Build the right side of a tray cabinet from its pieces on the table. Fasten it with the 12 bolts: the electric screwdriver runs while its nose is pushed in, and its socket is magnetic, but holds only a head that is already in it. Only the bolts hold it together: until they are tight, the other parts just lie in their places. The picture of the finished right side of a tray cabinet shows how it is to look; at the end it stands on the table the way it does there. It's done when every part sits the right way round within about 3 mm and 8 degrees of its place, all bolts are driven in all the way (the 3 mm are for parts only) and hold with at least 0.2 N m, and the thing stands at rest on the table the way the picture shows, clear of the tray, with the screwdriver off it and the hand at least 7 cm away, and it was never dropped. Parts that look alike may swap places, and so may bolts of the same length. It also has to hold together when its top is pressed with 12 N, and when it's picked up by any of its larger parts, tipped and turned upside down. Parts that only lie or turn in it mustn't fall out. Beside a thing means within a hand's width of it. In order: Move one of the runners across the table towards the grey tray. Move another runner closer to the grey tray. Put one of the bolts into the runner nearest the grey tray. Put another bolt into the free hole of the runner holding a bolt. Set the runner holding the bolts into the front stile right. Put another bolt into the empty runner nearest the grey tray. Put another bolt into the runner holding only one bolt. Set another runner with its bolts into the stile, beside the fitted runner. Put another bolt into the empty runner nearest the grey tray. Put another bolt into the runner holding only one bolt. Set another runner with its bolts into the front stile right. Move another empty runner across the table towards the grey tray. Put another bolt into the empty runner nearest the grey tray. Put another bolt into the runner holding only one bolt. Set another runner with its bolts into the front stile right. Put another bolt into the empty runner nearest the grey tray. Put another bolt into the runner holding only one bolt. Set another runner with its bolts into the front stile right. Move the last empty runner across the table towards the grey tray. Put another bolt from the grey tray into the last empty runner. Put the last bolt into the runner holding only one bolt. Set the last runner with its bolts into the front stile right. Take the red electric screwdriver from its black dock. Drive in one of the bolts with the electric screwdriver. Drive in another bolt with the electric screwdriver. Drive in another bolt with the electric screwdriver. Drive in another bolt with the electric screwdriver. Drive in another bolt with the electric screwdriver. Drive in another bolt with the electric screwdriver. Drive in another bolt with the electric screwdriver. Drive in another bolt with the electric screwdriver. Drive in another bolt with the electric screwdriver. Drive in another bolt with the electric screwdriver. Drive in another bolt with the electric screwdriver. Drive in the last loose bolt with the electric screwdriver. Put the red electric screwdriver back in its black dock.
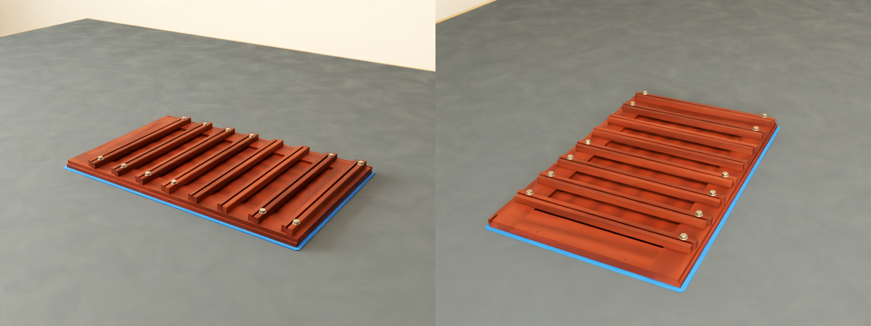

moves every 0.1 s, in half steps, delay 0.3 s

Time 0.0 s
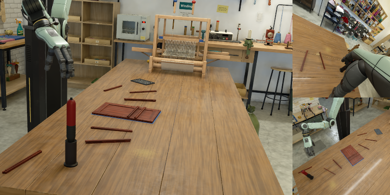C516 R421575571501600500580500440115t519487648i527625649m505626650r484626645e395546666

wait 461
Ri499500500m500492500r500498500
Ri496500500m500469494r500477500
Ri494500499m501440472r501439484
Ri494500499m502438447r502427449
Rm503461452r502450438
Rr502483452
Rm501497492r501499484
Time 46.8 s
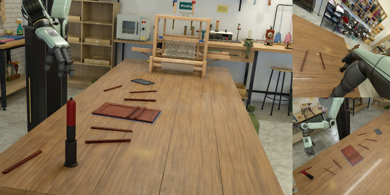C516 R421575571501600500580500440102t519487648i524625649m505592642r484598645e395546666

Rm500499494r501500494
Rm500500495
hold
hold
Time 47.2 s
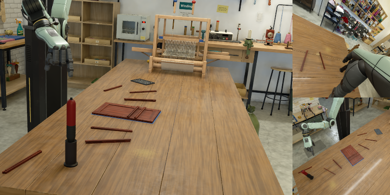C516 R421575571501600500580500440082t519487647i520625648m508553595r486548582e395546666

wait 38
R501500501
R508504509500498500500
R519508517500494500500
R537514533500490500500
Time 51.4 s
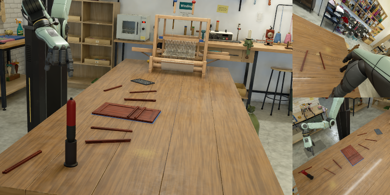C516 R421575571501600500580500440083t519487647i520625648m508553590r487548580e395546666

R554520548500486500500
R567524558500484500500
R569526564500482500500
R569526567500480500500
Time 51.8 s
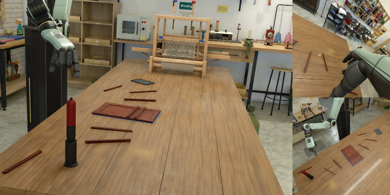C516 R427577576501600501583500445083t519487647i520625648m508553590r487548580e396548669

R568526568501480499500
R566526569501482499500
R566528569501482499500
R565528571501480499500
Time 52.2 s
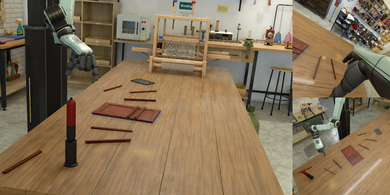C516 R444584592501600500591500459083t519487647i520625648m508553590r487548580e403556681

R565528571501480499500
R563528572500482500500
R562526571500482500500
R561526572501480499500
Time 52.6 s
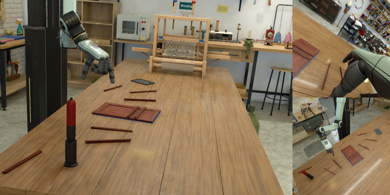C516 R457589606501600500596499471083t519487647i520625648m508553590r487548580e406559688

R559524574501480499500
R560526575501482499500
R559526576501482499500
R556526576501480499500
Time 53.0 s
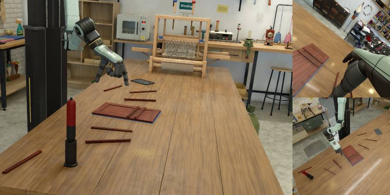C516 R470595622500600500599500485083t519487647i520625648m508553590r487548580e409563698

R556524573500480500500
R556524573500482500500
R555524575501482499500
R553526579501480499500
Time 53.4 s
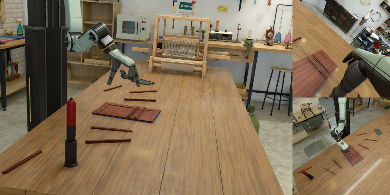C516 R483601639500600501600500499083t519487647i520625648m508553590r487548580e410565706

R552526580501480499500
R552526580501480499500
R550526582501480499500
R548524579501482499500
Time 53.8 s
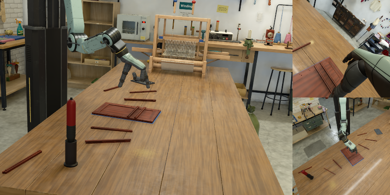C516 R495606657500600501599500514083t519487647i520625648m508553590r487548580e412566712

R544524572500482497500
R535518555500486497500
R523512539501492499500
R512506519501496499500
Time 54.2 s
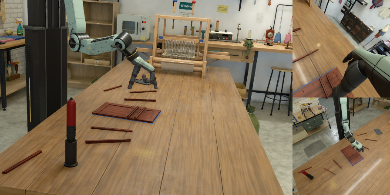C516 R506612674499600501596500528083t519487647i520625648m508553590r487548580e414567716

hold
hold
hold
hold
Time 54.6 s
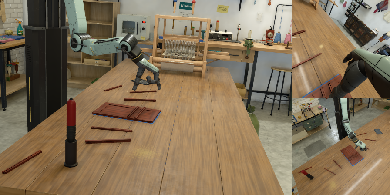C516 R510614682500600501594500534083t519487647i520625648m508553590r487548580e415567718

hold
B498500500
B490500500
B477500500
B464500500
